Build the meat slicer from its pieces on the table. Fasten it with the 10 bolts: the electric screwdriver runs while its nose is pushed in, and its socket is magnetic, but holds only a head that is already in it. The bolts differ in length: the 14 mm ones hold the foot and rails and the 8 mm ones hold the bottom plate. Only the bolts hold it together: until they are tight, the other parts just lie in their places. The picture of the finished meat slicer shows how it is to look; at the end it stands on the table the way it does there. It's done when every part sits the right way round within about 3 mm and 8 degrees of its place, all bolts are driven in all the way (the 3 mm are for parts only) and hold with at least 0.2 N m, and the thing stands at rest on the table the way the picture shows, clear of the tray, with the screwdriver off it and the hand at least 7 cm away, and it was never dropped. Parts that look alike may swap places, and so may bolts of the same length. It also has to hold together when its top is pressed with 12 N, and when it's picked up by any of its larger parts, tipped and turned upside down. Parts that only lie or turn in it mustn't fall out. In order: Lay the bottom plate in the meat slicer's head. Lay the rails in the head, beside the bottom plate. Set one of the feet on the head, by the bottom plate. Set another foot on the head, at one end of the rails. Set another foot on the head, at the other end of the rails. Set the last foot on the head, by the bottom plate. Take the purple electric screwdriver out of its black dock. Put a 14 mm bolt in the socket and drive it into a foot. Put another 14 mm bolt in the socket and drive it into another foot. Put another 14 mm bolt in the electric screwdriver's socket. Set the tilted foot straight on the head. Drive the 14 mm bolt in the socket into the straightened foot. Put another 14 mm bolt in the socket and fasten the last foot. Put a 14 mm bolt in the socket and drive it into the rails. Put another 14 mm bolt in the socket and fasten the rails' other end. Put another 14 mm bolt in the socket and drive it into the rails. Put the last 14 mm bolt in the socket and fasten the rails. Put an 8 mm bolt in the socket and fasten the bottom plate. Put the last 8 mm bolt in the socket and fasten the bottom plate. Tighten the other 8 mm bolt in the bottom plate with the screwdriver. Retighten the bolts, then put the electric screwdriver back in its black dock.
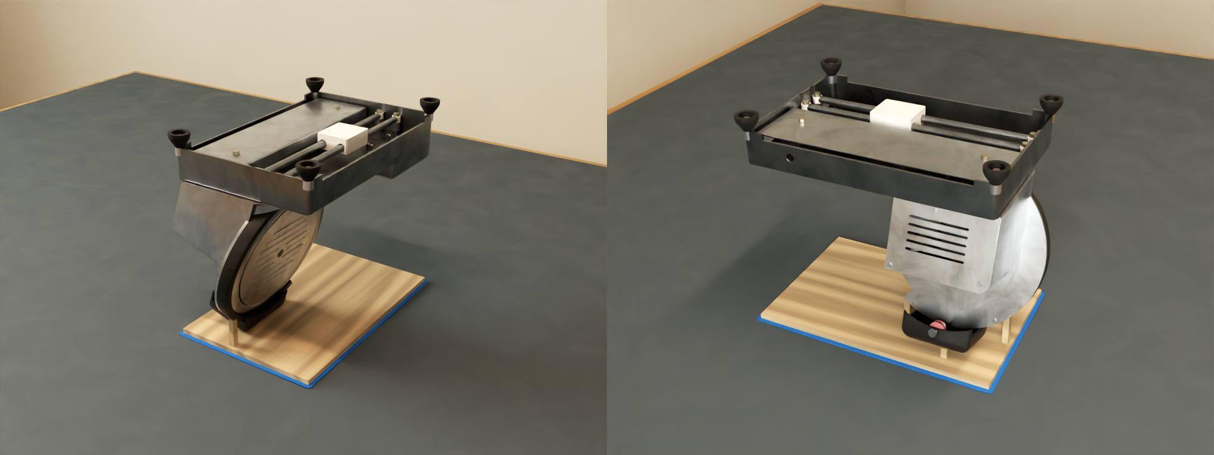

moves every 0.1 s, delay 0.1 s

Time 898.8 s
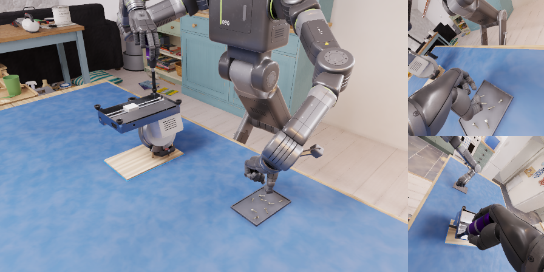C529 R454573522504600499543498410028t517527624i524571625m506570625r490543556l478542551e422568604 L541647439499600504522504402004t518467606i518439608m506457574r490460566l479461560e584570468

Rm499484494
hold
hold
hold
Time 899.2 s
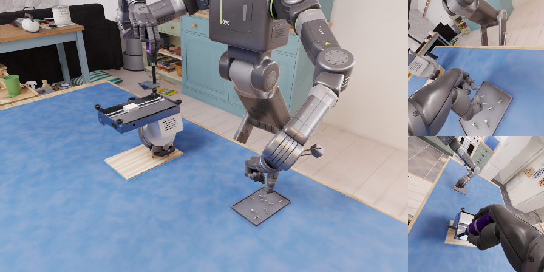C529 R454569522504600499543498410028t517527624i524571625m506570625r490543556l478542551e421566603 L541647439498600503522504402004t518467606i518439608m506457574r490460566l479461560e584570468

hold
hold
hold
hold
hold
Rt502532487
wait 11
Rt501532487
hold
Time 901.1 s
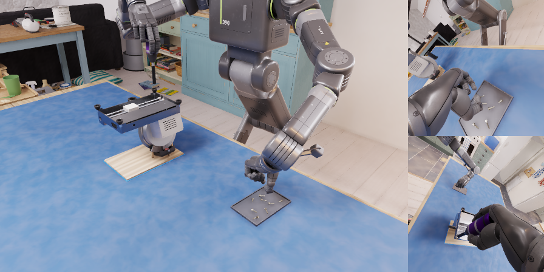C529 R454569522504600499543498410028t517527624i524571625m505570625r490543556l478542551e421566603 L541647439498600504522504402004t518467606i518439608m506457574r490460566l479461560e584570468

hold
Rt502532487
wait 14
Rt503532487
hold
hold
hold
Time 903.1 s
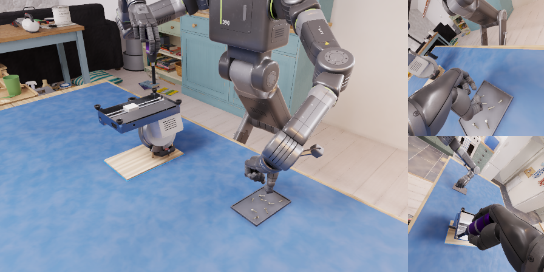C529 R454569522504600499543498410028t517527624i524571625m505570625r490543556l478542551e421566603 L541647439498600503522504402004t518467606i518439608m506457574r490460566l479461560e584570468

hold
hold
hold
Ri498483495
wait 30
Ri498482494
hold
Rt502532488
hold
hold
hold
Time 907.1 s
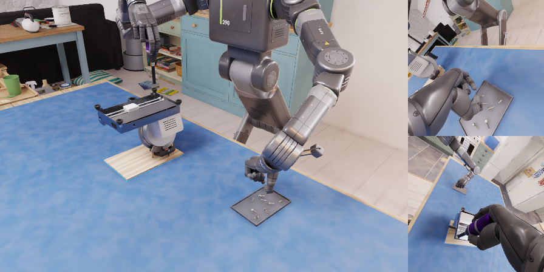C529 R454569522504600499543498410028t516527624i524571625m505570625r490543556l478542551e421566603 L541647439498600504522504402004t518467606i518439608m506457574r490460566l479461560e584570468

Ri497483495
Rt503532487
hold
hold
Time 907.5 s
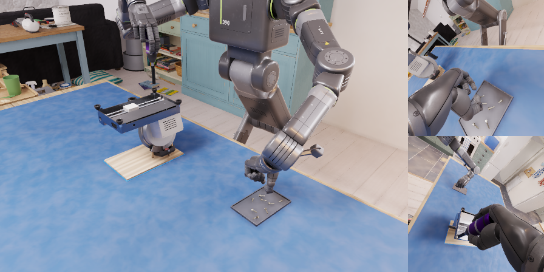C529 R454569522504600499543498410028t516527624i523571625m505570625r490543556l478542551e421566603 L541647439498600504522504402004t518467606i518439608m506457574r490460566l479461560e584570468

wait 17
Rt502532488
hold
L500500501500499500500
L499503501500495500500
L498506501500491500500
L498510501500490500500
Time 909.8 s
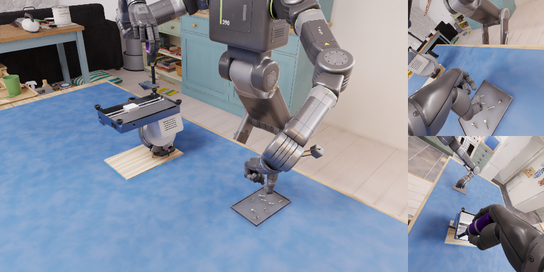C529 R454569522504600499543498410028t516527624i523571625m505570625r490543556l478542551e421566603 L540648439498600504526504403004t518467606i518439608m506457574r490460566l479461560e584571468

L499512501500490500500
L498513502499490500500
L498510501499491500500
L499508501500495500500
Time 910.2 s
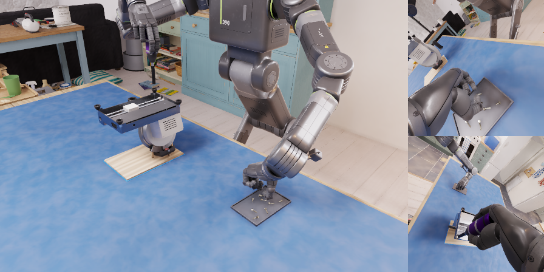C529 R454569522504600499543498410028t516527625i523571625m505570625r490543556l478542551e421566603 L540653439498600503539504408004t518467606i518439608m506457574r490460566l479461560e585573470

L500506501500498500500
L500505502
L500504501
L500503501
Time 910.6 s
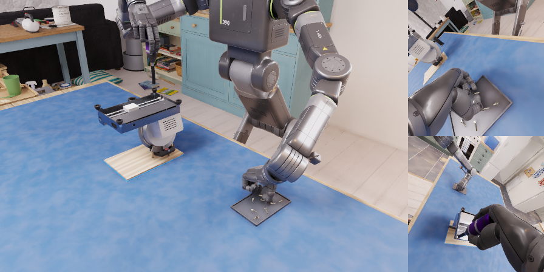C529 R454569522504600499543498410028t516527625i523571625m505570625r490543556l478542551e421566603 L539656439498600503542504409004t518467606i518439608m506457574r490460566l479461560e584575470

R500498501
hold
hold
hold
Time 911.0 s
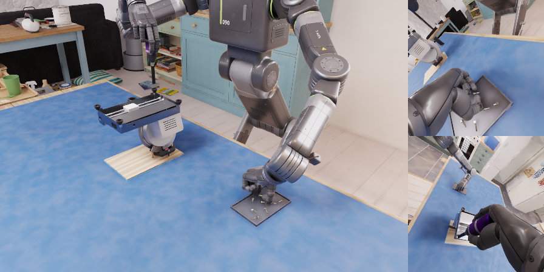C529 R454569522504600499543498410028t516527625i523571625m505570625r490543556l478542551e421566603 L539656439498600504542504409004t518467606i518440607m506457574r490460566l479461560e583575470

hold
Lt500497499i500502500m500500499r500500499l500499499
Lt500495498i500504499m500500497r500500497l500500497
Lt500494497i500505498l501500497
L501502501t500497499i500502500m500500497r500500497l501500497
Lt500498499i500503499m500500497r500500497l501500497
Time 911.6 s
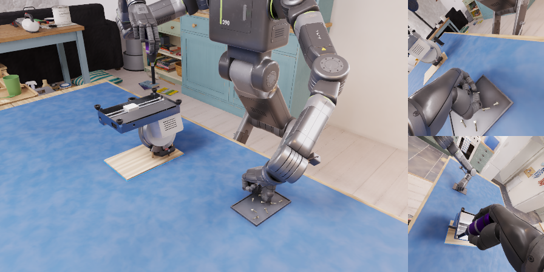C529 R454569522504600499543498410028t516527625i523571625m505570625r490543556l478542551e421566603 L539656439498600504542504409000t518462604i519443606m506457571r490460563l479461557e583575470

Lt500498500m500500497r500500497
Lm500500497r500500497l500500498
Lt500498500i500503500m500500497r500499497l500500498
Li500504500m500500497l500499498
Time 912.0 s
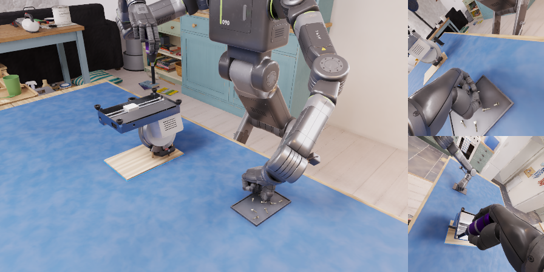C529 R454569522504600499543498410028t516527625i523571625m505570625r490543556l478542551e421566603 L539656439498600504542504409000t518460604i519443605m506457567r490460560l479461554e583575470

Lt500498500m500500497r500499498l500499498
Lm500499498r500499498
Lt500498499i500504499l500499499
Lt500498499i501504499m500499499r499499499
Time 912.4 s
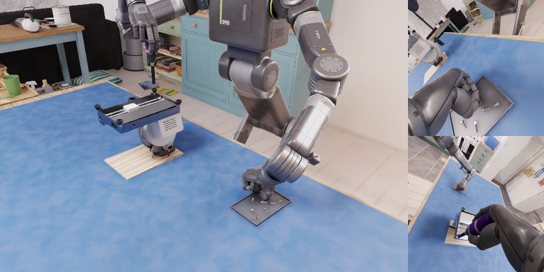C529 R454569522504600499543498410028t516527625i523571625m505570625r490543556l478542551e421566603 L539656439498600504542504409000t518458604i519445606m506456564r490459557l479460552e583575470

Lm500499499r499499499l500499499
hold
Li500504498r500498499
Lt500498499l500499500
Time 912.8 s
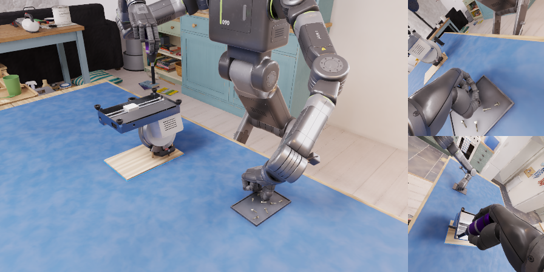C529 R454569522504600499543498410028t516527625i523571625m505570625r490543556l478542551e421566603 L539656439498600504542504409000t518458604i519445606m506455563r490458556l478459551e583575470

hold
Li501504499
hold
hold
